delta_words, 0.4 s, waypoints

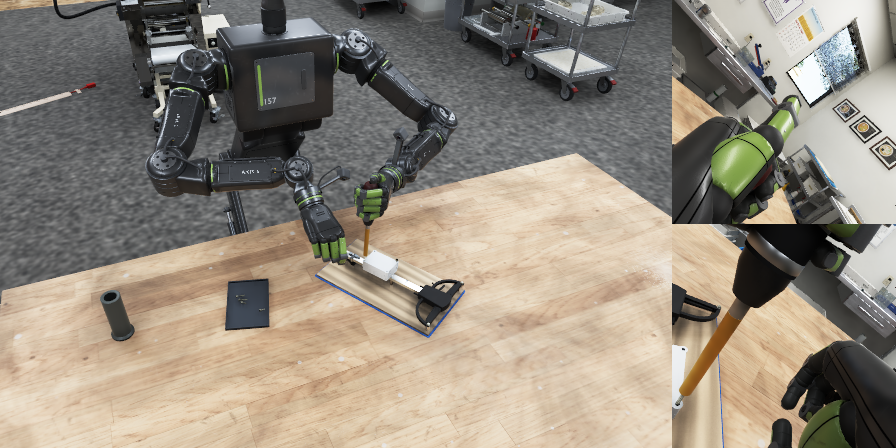R 8 815 891, 16 96 -25, 40 -29 -87, 2, tips 18 34 106, 18 60 108, 7 44 74, -10 40 66, -21 39 59. L 23 643 916, -92 -11 -37, -38 9 92, 0, tips 66 -95 79, 21 -39 75, 5 -32 67, -11 -31 66, -29 -45 75. Base. Camera 907, 0 62 79, 100 -1 0

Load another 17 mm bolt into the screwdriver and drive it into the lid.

R right 0 close 1t500501500i500500500m500499500r500500500l500500500 L down 3 tipaway 0t498499501i501499497m500498495r500499496l500500499 B500500500
